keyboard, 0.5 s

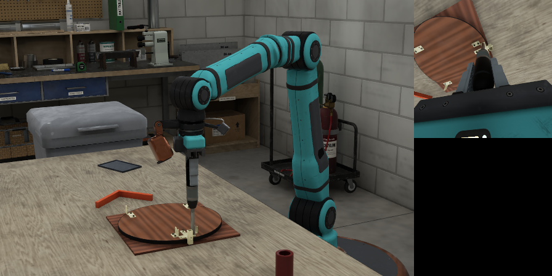R -47 467 1525, 0 100 0, 24 0 -97, 31. Camera 644, 0 23 97, 100 2 0

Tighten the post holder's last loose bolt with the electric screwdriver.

> a14 r59 w13 x10
